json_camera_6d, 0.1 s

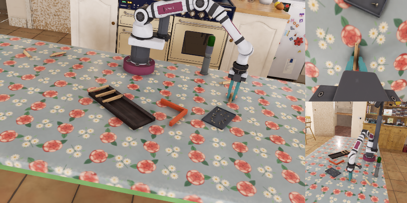R 380 -25 1360, -12 85 51, -93 -28 25, 14. Camera 644, 12 -85 -51
{"arm": {"position": [0.380, -0.025, 1.360], "rotation": [-0.356, 0.442, -0.823, -0.926, -0.282, 0.249], "gripper": 0.014}}

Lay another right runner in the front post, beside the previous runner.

{"arm": {"position": [0.381, -0.031, 1.356], "rotation": [-0.356, 0.442, -0.823, -0.927, -0.281, 0.249], "gripper": 0.010}}
